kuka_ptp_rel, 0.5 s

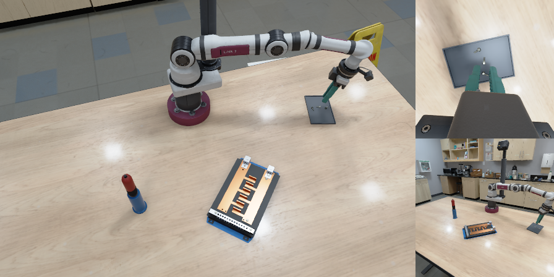R joints -72 78 23 -33 111 159, 155 509 65, -11 -17 -98, -83 56 0, 15. Camera 839 -153 972, -57 15 -81, 29 96 -2

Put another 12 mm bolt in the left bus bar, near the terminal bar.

PTP_REL {A1 0.07, A2 0.47, A3 0.06, A4 0.49, A5 -0.77, A6 0.56}
